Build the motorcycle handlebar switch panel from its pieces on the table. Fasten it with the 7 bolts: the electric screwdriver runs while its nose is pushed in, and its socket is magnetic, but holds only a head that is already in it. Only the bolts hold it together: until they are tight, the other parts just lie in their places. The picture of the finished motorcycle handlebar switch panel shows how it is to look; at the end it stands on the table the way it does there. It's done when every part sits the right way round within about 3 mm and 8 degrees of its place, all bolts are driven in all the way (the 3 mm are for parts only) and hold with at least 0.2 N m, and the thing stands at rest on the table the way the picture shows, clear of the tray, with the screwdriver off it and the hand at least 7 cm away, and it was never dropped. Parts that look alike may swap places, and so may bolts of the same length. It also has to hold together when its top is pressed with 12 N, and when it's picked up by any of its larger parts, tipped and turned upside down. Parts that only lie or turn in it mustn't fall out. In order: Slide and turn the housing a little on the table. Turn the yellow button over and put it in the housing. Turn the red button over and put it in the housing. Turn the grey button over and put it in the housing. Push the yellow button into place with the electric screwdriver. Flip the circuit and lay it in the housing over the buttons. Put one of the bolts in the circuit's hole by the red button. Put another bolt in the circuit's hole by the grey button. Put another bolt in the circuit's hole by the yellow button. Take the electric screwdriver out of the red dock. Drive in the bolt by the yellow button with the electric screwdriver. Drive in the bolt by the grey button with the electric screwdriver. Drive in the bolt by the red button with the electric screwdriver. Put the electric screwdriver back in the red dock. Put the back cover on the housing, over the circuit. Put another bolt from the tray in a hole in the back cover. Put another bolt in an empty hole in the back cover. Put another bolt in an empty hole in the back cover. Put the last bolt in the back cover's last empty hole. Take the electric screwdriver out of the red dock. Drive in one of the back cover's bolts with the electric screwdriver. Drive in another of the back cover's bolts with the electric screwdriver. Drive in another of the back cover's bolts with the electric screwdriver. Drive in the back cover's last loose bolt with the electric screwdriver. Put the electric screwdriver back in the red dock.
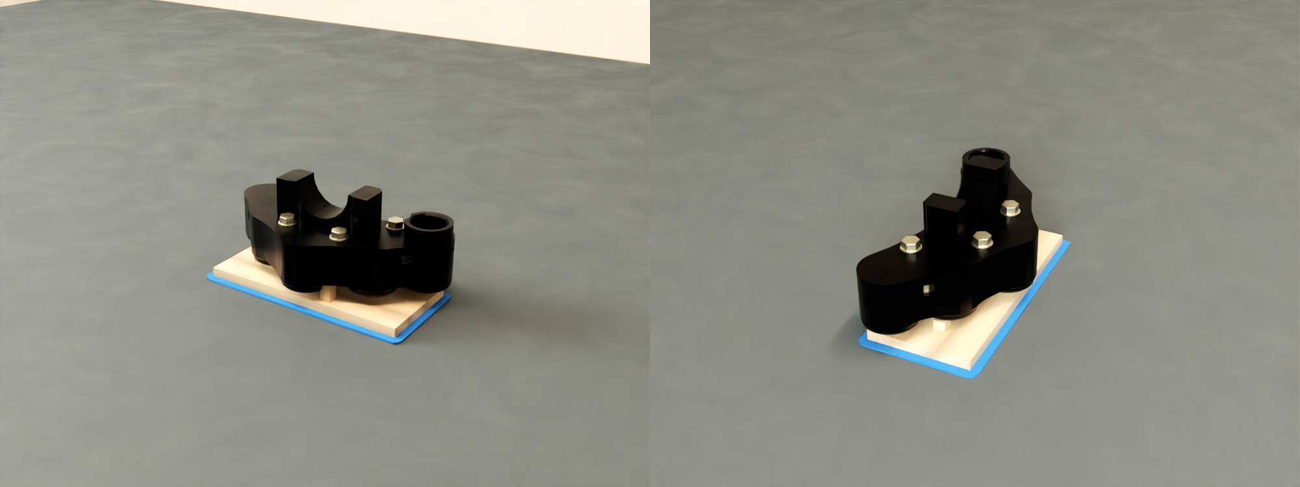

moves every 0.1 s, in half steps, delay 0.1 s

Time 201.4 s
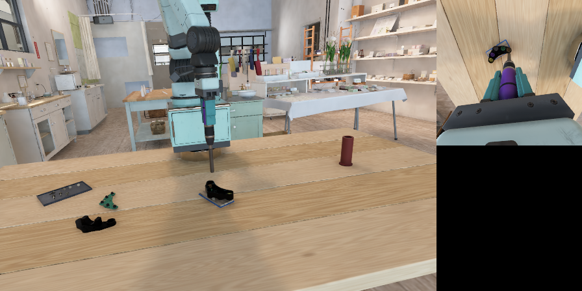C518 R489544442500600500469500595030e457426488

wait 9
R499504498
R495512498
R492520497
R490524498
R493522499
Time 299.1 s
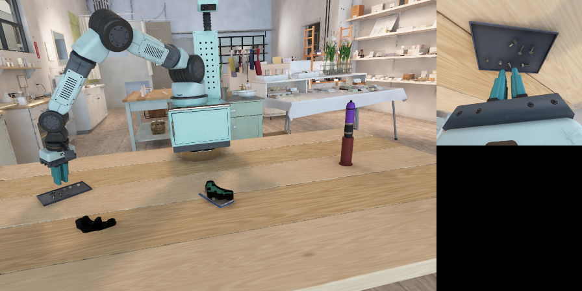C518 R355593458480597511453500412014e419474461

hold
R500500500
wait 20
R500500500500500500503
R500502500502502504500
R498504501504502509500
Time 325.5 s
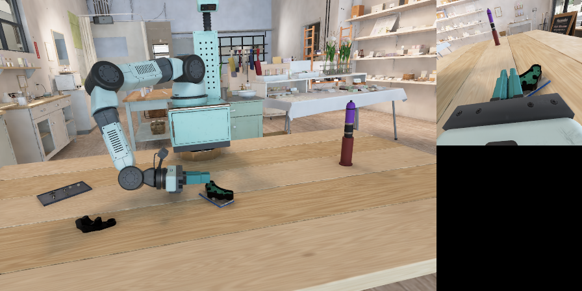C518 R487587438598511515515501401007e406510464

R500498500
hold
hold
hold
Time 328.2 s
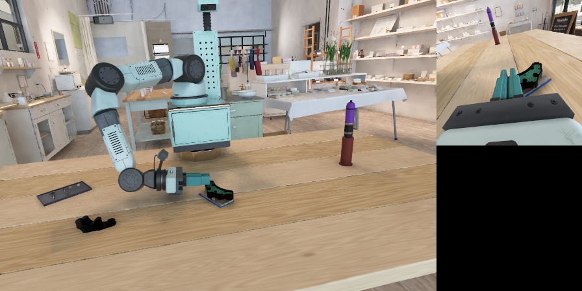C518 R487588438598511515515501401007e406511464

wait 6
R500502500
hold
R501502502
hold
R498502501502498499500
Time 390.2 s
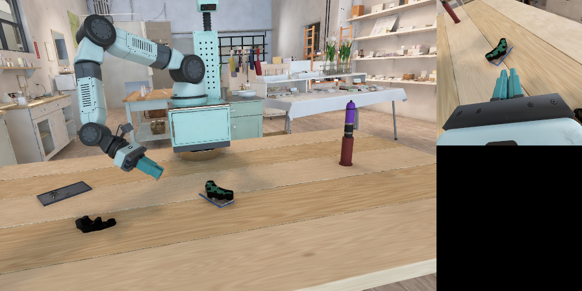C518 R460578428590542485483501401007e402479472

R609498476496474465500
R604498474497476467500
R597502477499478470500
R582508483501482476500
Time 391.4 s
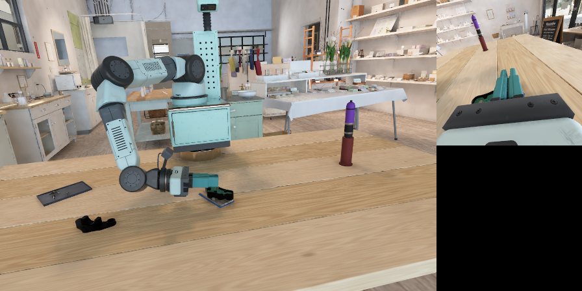C518 R494582421599511508508500400007e416507456

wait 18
R503500501
R513502501
R523506503
R525510503
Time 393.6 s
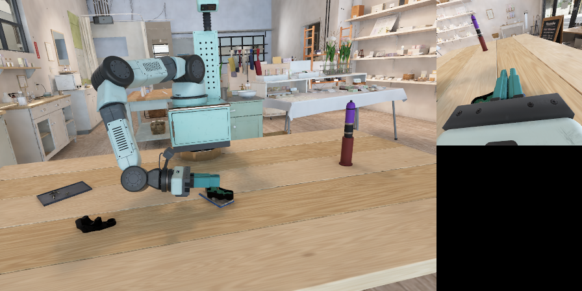C518 R497583422599511508508500400007e417507456

R520512502
R515512500
R508512499
R502512499
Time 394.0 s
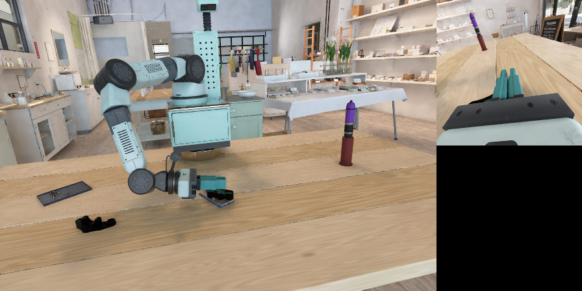C518 R499585422599511508508500400007e419510455

R500508500
hold
hold
hold
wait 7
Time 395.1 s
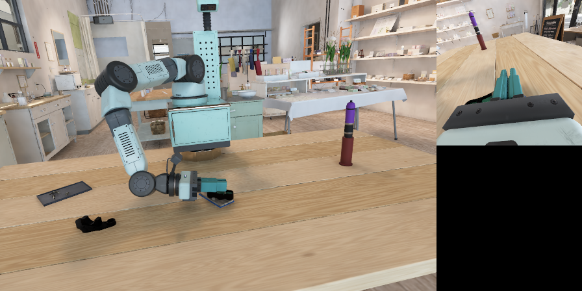C518 R499586422599511508508500400007e419511455

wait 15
R499502498
hold
R500504500
hold
R498502501
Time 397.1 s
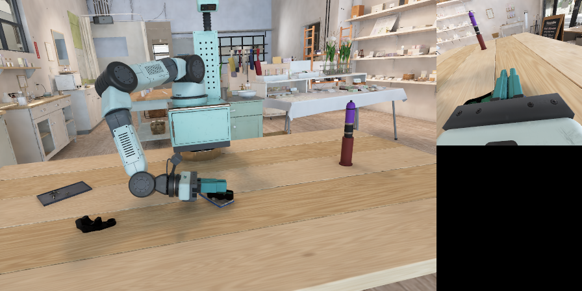C518 R499587422599511508508500400007e419511455

R498502501
R500504500
R500504500
R500504500
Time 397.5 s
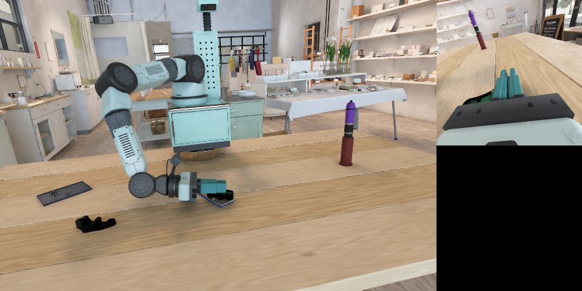C518 R499588422599511508508500400007e419512455

R500504500
hold
R500502500
hold
hold
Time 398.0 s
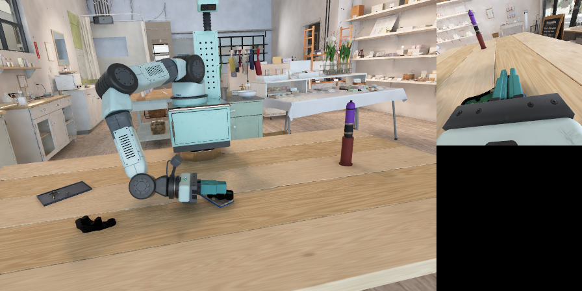C518 R499588422599511508508500400007e419512455

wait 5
R502502499
hold
R501502502
R498502501
R498504501
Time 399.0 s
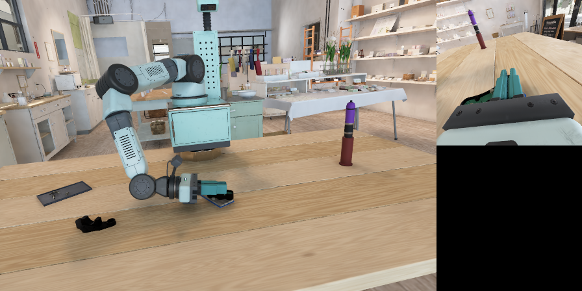C518 R499589422599511508508500400007e419513454

R499502498
hold
R502502499
hold
hold
hold
R500502500
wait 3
Re508496494
hold
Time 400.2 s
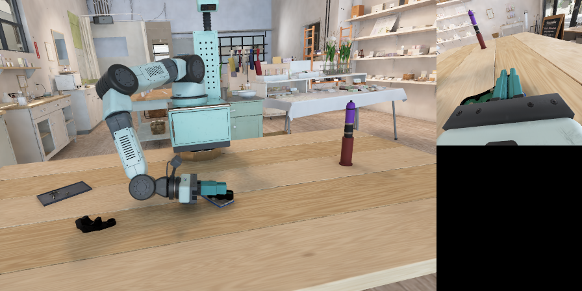C518 R499589422599510508508500400007e420513454

R500502500501500502509
hold
hold
hold
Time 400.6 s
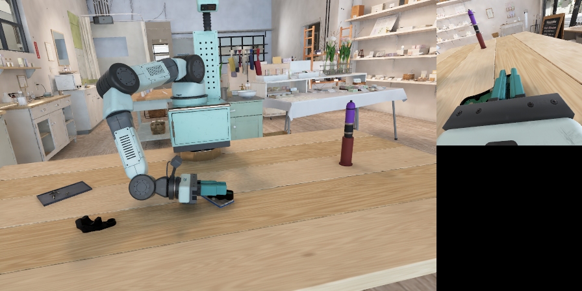C518 R499589422599511508508501400016e420512454

R500496500
R496490500
R487484499
R475484497
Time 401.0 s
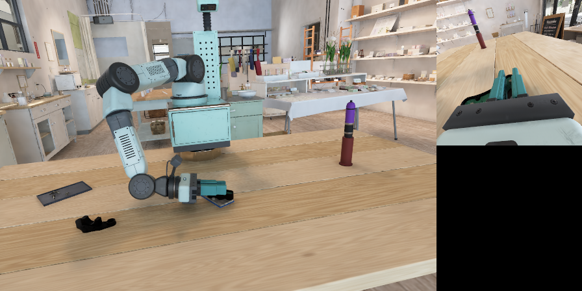C518 R498587422599511508508501400016e420510454

R472486496
R477490497
R487494499
hold
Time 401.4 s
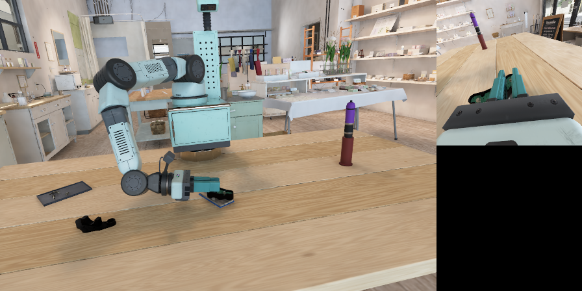C518 R494585421599511508508501400016e418508455

hold
R500500500
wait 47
R500498500500502500540
R503486501500500500540
R511472506501498502540
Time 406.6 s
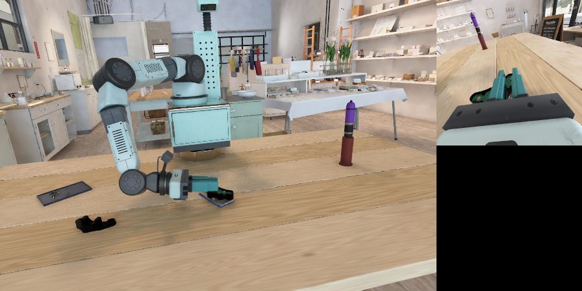C518 R493585421599511507507501400025e417507455

R534458519500494511527
R559452534498490520500
R576452542495488526500
R580456547496486528500
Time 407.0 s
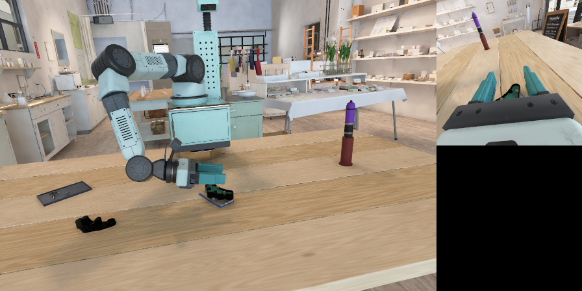C518 R502576426597521512512501401060e422491454

R585456547494484528500
R586456546493484529500
R585456547493486529500
R585458549493486529500
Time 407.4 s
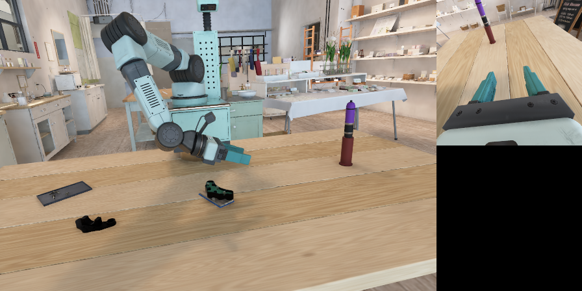C518 R522566437588543521524500403060e438471453

R585458549493486529500
R587460548492484527500
R585462547490484528500
R587462548490484528500
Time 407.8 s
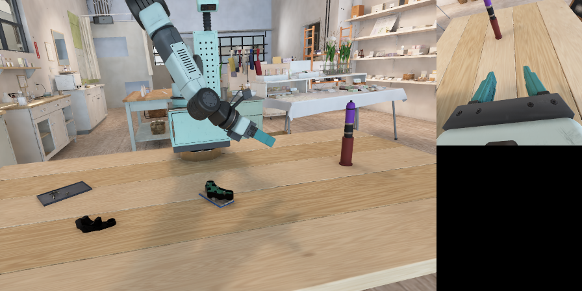C518 R538558445576559527533501405060e459454458

R587464544487486527500
R590464545487484527500
R587466542487484527500
R587466542485486528500
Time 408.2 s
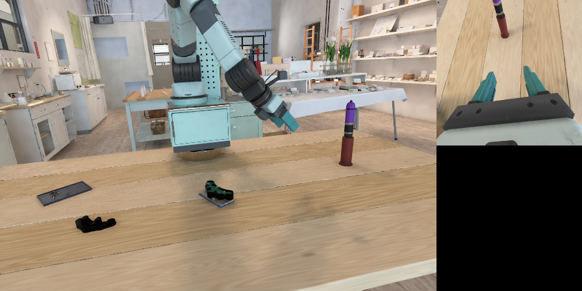C518 R556551455559575529543500410060e483442470

R587468544485486528500
R589470548485484526500
R591470547483484527500
R589470543481484527500
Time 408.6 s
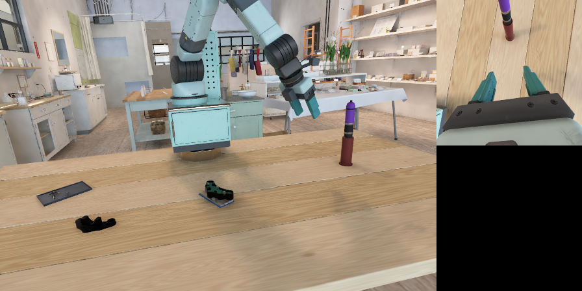C518 R577543465538589525554500416060e504437486

R587472544480484526500
R588472546480484526500
R590472545479486524500
R590474545479486524500
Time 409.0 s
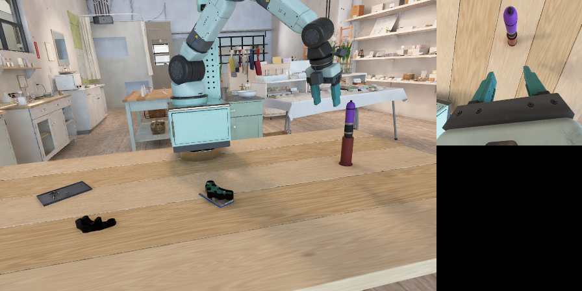C518 R593538472520596517562500422060e521441499

R582478542481486521500
R571482536484488518500
R562484530486490514500
R548488521489492511500
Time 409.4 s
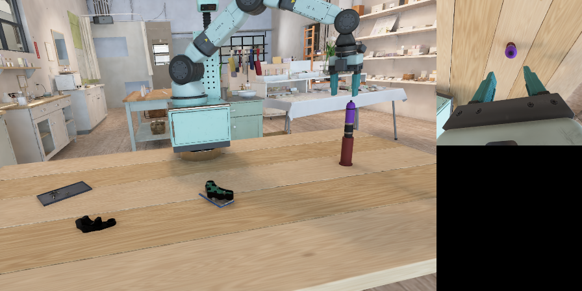C518 R609533480505600505569500428060e536452508

R532496515492494506500
R516502506494496502500
R506504504
hold
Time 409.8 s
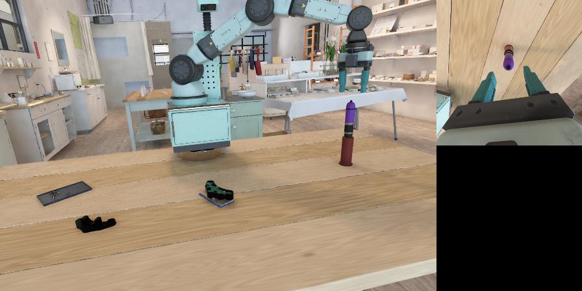C518 R615532483500600500572500431060e540457510

R500500500
hold
hold
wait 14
R500504500
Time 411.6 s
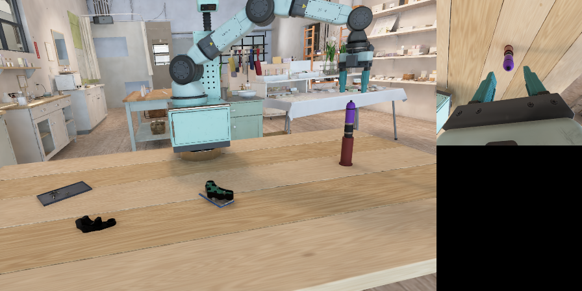C518 R615532483501600500572499431060e540457510

R501516502
R499532503
R499546503
R498554501
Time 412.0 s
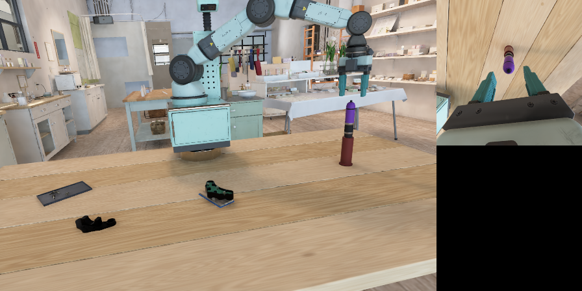C518 R615538483501600500572500431060e541459510

R500562500
R500562500
R500558500
R500552500
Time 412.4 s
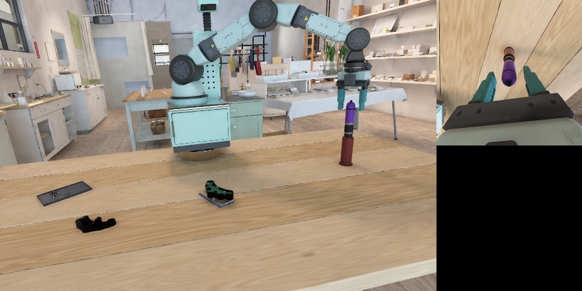C518 R615551483501600500572500431060e543463509

R500546500
R502536499
R502524499
R502512499
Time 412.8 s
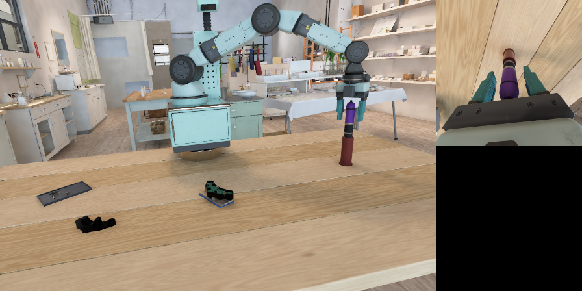C518 R615559483501600500572500431060e545467509

hold
hold
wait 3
R500500500500500500460
R500500500500500500460
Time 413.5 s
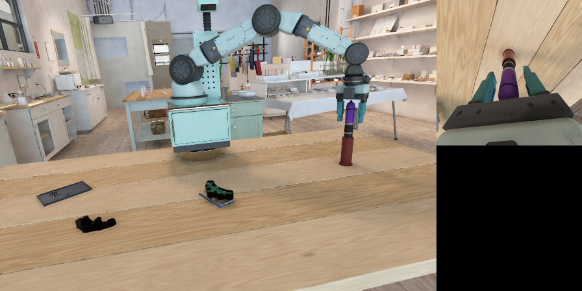C518 R616559483501600500572500431059e545467509

R500500500500500500460
R500500500500500500460
R500500500500500500490
R501500497499500498490
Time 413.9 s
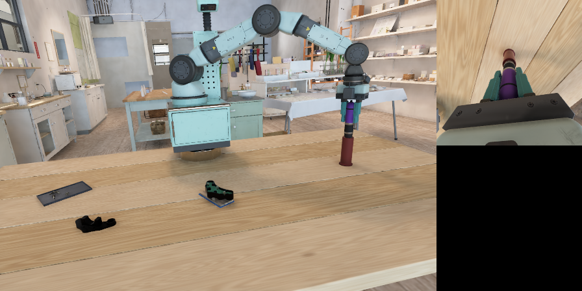C518 R615559483500600500572500431030e545467509

R501500497499500498490
hold
hold
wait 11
R502490499
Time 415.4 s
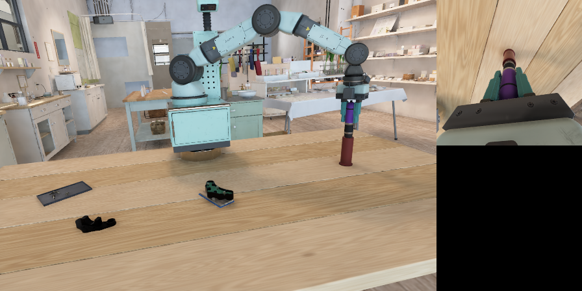C518 R615559483501600501572500431030e545467508

R500474500
R500448500
R500424500
R502406499
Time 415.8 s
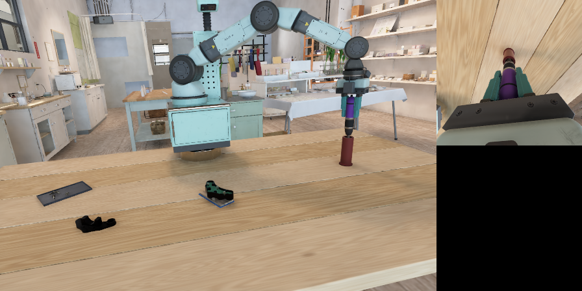C518 R615550483501600500572499431030e543462509

R502402499
R499404498
R497406497
R474424485
